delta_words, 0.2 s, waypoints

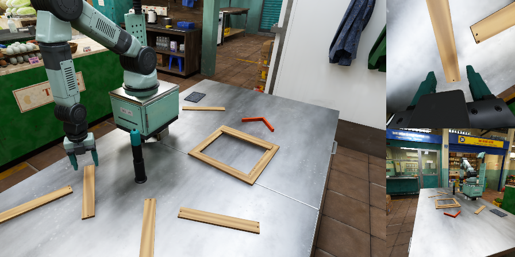R -395 589 670, 0 100 0, -94 0 -35, 62. Camera 649, 1 53 85, 100 -2 0

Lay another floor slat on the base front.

R left 1 down 17 away 1 tipaway 0 close 13
